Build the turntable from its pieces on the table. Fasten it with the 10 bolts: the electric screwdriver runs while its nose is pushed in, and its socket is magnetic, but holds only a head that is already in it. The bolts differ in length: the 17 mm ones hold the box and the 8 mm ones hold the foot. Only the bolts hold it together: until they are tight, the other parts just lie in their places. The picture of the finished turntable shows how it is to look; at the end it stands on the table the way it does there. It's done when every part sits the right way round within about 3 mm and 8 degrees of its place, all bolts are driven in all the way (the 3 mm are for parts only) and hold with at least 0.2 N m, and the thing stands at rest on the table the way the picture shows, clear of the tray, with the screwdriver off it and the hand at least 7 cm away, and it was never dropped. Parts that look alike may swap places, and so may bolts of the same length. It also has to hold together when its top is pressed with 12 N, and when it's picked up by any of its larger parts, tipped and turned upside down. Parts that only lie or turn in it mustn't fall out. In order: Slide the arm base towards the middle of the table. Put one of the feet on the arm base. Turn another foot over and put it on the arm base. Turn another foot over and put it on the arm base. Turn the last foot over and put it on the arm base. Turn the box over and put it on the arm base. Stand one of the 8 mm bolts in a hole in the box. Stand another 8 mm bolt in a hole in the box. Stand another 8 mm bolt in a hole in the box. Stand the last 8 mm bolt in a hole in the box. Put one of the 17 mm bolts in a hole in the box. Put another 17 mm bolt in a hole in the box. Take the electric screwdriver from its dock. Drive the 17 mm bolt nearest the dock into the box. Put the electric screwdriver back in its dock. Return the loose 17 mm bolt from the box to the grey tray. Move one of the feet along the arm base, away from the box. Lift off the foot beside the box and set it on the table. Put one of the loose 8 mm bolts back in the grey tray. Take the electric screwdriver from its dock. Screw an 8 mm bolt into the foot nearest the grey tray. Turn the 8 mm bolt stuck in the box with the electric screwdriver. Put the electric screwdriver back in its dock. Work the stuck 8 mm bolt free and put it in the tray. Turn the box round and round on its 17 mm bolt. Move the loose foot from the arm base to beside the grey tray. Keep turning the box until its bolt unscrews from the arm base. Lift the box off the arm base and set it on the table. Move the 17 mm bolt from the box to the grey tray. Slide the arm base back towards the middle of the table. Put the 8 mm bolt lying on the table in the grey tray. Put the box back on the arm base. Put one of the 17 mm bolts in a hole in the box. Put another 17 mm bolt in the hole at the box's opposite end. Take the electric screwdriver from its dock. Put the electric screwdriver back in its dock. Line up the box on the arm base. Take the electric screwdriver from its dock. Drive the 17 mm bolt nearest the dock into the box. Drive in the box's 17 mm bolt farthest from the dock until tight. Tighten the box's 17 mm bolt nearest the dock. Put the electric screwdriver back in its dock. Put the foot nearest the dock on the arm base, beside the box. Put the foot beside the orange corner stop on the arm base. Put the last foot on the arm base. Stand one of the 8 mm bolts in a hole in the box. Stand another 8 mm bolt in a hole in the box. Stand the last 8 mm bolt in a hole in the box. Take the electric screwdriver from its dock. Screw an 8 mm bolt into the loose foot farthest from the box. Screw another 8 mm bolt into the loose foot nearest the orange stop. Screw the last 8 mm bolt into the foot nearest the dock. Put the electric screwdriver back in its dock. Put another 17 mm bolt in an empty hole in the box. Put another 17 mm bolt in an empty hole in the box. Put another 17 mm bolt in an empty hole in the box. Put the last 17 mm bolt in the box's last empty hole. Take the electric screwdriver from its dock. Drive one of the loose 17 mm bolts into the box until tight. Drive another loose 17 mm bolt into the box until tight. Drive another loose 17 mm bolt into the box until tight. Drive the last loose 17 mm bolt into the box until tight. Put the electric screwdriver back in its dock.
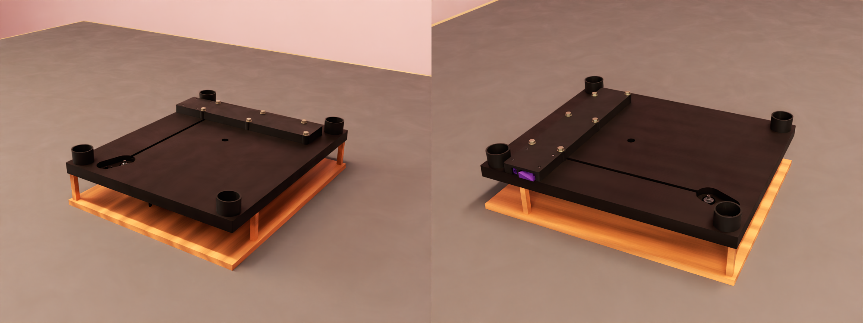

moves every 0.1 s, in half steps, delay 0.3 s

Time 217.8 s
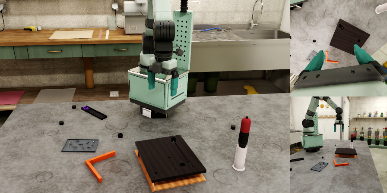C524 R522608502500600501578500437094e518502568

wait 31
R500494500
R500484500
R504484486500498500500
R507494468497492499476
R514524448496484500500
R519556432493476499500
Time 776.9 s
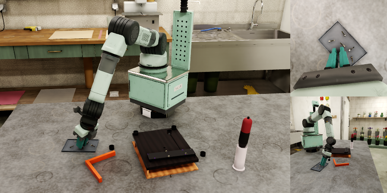C524 R434674509465591524556499583012e484552528

R566456486496496497540
R588462480496496497540
R602466477494494497540
R601466480494494497500e569458509
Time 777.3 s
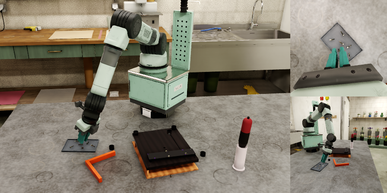C524 R439667508465591523555500583014e490544530

R601468480493494495500
R601468480493494495500
R603468479493492495500
R600468478493492495500
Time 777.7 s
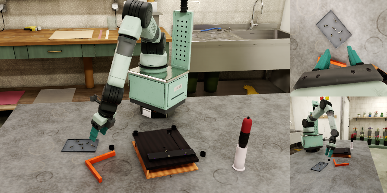C524 R460659504466593517551503586061e503535532

R604466476492492493500
R602466477493492492500
R600468478493492492500
R603468479494492490500
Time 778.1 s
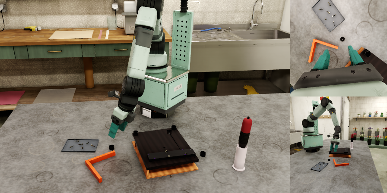C524 R483652499469595509546507588061e514528536

R603468479494492490500
R603468479495492491500
R603468479495492491500
R603468479497492490500
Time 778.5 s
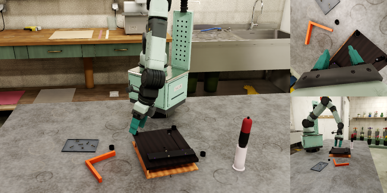C524 R502646495474597503542508590061e521522541

R605466478498490488500
R606466480499490489500
R603468479499492489500
R606468480499492489500
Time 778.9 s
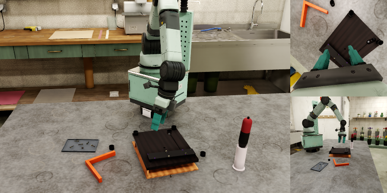C524 R523639491480598499537508593061e526520544

R604466481500492491500
R603466483501492490500e533508502
R605468482501492490500
R604468481502494492500
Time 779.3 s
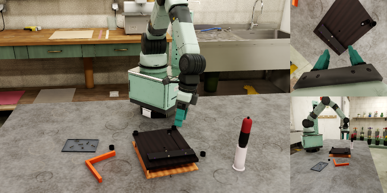C524 R547631486488599497531507595061e531520545

R602468482502494492500
R605466482502494492500
R600468483502494495500
R600468483502494495500
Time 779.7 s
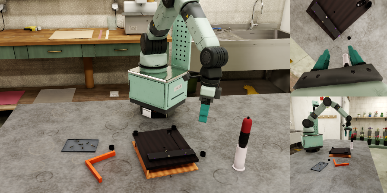C524 R566625483493600498527504596061e539523544

R595470481503496494500
R584476482
R564494487501498497500
R543506492
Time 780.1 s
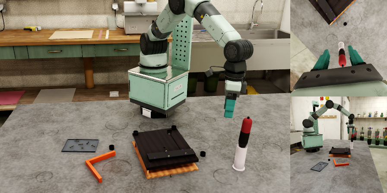C524 R587618479498600499523501597061e547530542

R519508494
R508504498
hold
hold
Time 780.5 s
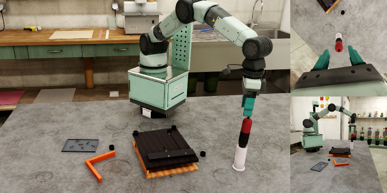C524 R599617477499600501522500598061e552536539

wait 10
R500502500502500499494
R502524499
R502552499
R502570499
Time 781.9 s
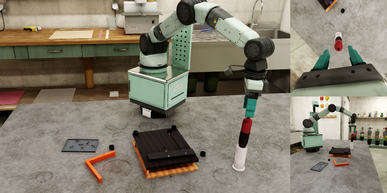C524 R599618476500600500522500598061e552536539

R502568499
R503564501
R503558501
R500550500
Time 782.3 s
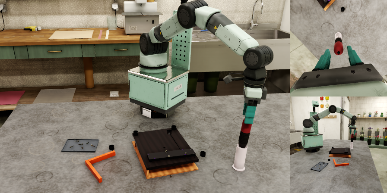C524 R599630476500600501522499598055e554541537

R500542500
R498530501
R500514500
hold
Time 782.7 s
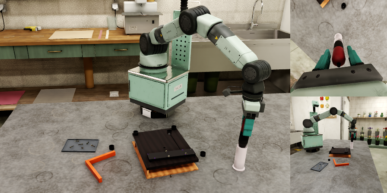C524 R600639476500600501522499598055e555546534

hold
R500500500502500499460
R500500500502500499460
R499500498500500500460
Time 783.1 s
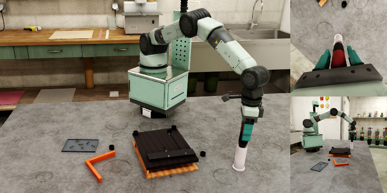C524 R599642476500600501522499597055e555547534

R500500500500500500460
R500500500500500500464
hold
hold
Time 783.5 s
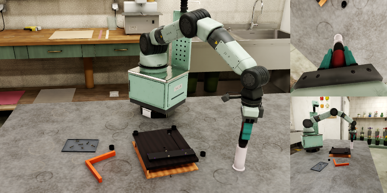C524 R599642476500600502522498597034e555548534

R500496500
R500490500
R500472500
R500454500
R499432498
R499420498
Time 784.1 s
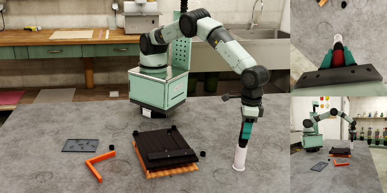C524 R599639476500600502522498597034e555547534

R500412500
R500414500
R500424500
R500440500
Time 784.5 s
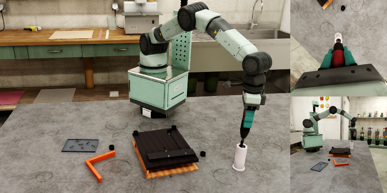C524 R599623476500600502522498597034e553540537

R500458500
R500474500
R500488500
hold
